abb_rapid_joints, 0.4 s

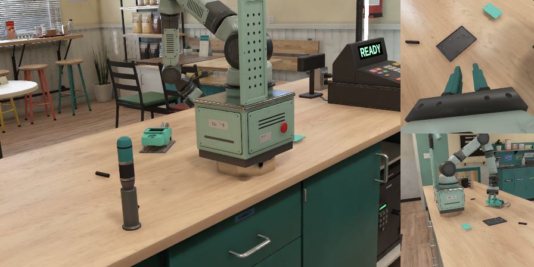R joints -2 49 -7 122 -46 43 -22, 305 -175 110, -38 -54 -75, -86 50 8, 27. Camera -1038 1251 552, 68 -69 -26, -72 -69 -5
MoveAbsJ [-2.0,49.1,-6.7,121.9,-45.6,42.6,-21.9], vmax, fine, tool0;
g_MoveTo 27.2;

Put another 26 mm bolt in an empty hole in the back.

MoveAbsJ [5.8,56.0,-12.8,116.8,-44.9,43.9,-22.0], vmax, fine, tool0;
